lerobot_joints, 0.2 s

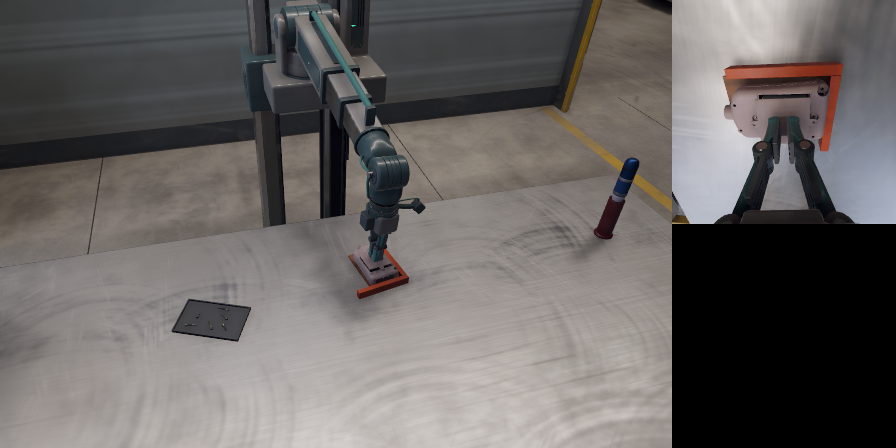R joints -3 80 98 94 -3 -82 84, 685 18 64, -3 -5 -100, 99 17 -4, 7. Torso joints 670. Base. Camera 1572 -325 888, -76 21 -62, 26 97 1
{"j1.pos": -2.8, "j2.pos": 80.3, "j3.pos": 97.5, "j4.pos": 93.5, "j5.pos": -3.1, "j6.pos": -81.8, "j7.pos": 83.7, "grip.pos": 7, "t1.pos": 670.0, "forward.pos": 0.0, "left.pos": 0.0, "turn_left.pos": 0.0}

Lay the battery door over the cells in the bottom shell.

{"j1.pos": -2.7, "j2.pos": 80.0, "j3.pos": 98.6, "j4.pos": 94.6, "j5.pos": -2.9, "j6.pos": -81.9, "j7.pos": 83.5, "grip.pos": 0, "t1.pos": 670.0, "forward.pos": 0.0, "left.pos": 0.0, "turn_left.pos": 0.0}
